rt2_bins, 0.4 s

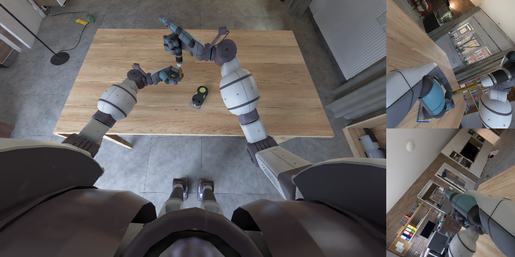R 556 150 1155, -57 82 4, 82 57 0, 0, tips 85 117 98, 32 50 84, 7 49 80. L 610 95 942, -46 -89 3, -88 46 15, 0, tips 24 -52 132, 28 -65 136, 9 -55 83. Base. Camera 109 4 1503, 36 2 -93, 6 -100 0

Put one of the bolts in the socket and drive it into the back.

0 128 128 128 128 128 128 255 128 128 128 128 128 128 128 128 128 128 128 122 128 128 128 254 128 131 129 128 125 129 128 129 131 128 128 128
